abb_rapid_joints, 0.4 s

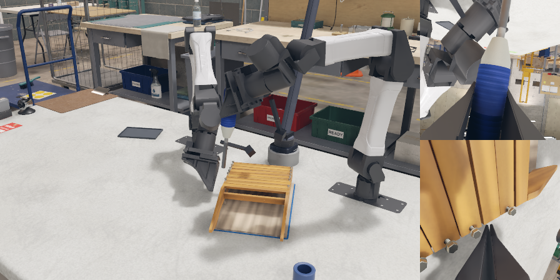R joints 46 0 135 10 106 101, 334 -27 39, 59 20 -78, 67 42 61, 3. L joints 31 -9 102 36 42 -35, 316 19 256, 6 -91 -42, 100 4 6, 37. Camera 1151 657 618, -71 -59 -38, -64 77 -2
T_ROB_R: MoveAbsJ [45.9,0.1,134.9,9.8,106.4,101.1], vmax, fine, tool0;
T_ROB_R: g_MoveTo 2.5;
T_ROB_L: MoveAbsJ [30.7,-8.8,101.6,36.2,41.5,-35.0], vmax, fine, tool0;
T_ROB_L: g_MoveTo 37.2;

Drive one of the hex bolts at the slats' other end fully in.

T_ROB_R: MoveAbsJ [45.8,0.6,134.6,9.3,106.4,101.1], vmax, fine, tool0;
T_ROB_L: MoveAbsJ [30.2,-7.3,101.6,36.2,41.5,-35.4], vmax, fine, tool0;
T_ROB_L: g_MoveTo 27.2;
